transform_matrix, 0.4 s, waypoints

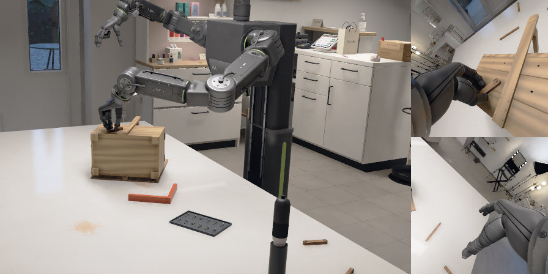R 437 -396 409, 0 0 -100, 100 0 0, 81, tips 13 -11 103, 20 89 104, 5 89 105, -8 34 56, -18 33 51. L 580 54 175, 0 0 -100, -41 91 0, 16, tips 12 -25 105, 21 -54 105, 5 -53 105, -9 -35 49, -18 -34 44. Base. Camera 1153 1734 622, -47 -84 -26, -88 48 4
right matrix: 0.001 1.000 -0.004 0.437 1.000 -0.001 0.001 -0.396 0.001 -0.004 -1.000 0.409; gripper: 0.081; thumb: 0.013 -0.011 0.103; index: 0.020 0.089 0.104; middle: 0.005 0.089 0.105; ring: -0.008 0.034 0.056; little: -0.018 0.033 0.051
left matrix: -0.913 -0.408 -0.003 0.580 -0.408 0.913 0.001 0.054 0.002 0.002 -1.000 0.175; gripper: 0.016; thumb: 0.012 -0.025 0.105; index: 0.021 -0.054 0.105; middle: 0.005 -0.053 0.105; ring: -0.009 -0.035 0.049; little: -0.018 -0.034 0.044
base: 0.000 0.000 0.000

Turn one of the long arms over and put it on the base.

right matrix: 0.001 1.000 -0.004 0.437 1.000 -0.001 0.001 -0.397 0.001 -0.004 -1.000 0.409; thumb: 0.013 -0.010 0.103; ring: -0.008 0.033 0.056
left matrix: -0.913 -0.408 -0.011 0.615 -0.408 0.913 -0.001 0.070 0.010 0.003 -1.000 0.212; index: 0.020 -0.054 0.105; ring: -0.009 -0.033 0.053; little: -0.019 -0.034 0.048
